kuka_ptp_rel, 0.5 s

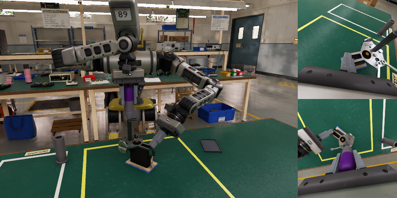R joints 98 13 -82 80 -84 101 58, 462 -16 1021, 0 -1 -100, 17 -98 1, 36. L joints 55 44 -68 96 -93 39 -28, 521 69 865, 35 -72 -60, -90 -44 0, 0. Torso joints 376. Base. Camera 1174 -16 1234, -95 10 -28, 11 99 -1

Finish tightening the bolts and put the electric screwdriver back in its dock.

R: PTP_REL {A1 -0.08, A2 -0.92, A3 0.13, A4 2.11, A5 0.39, A6 -0.28, A7 3.06}
R: GRIP(25.9)
L: PTP_REL {A1 -0.01, A2 -0.04, A3 0.00, A4 -0.06, A5 -0.01, A6 0.01, A7 -0.02}
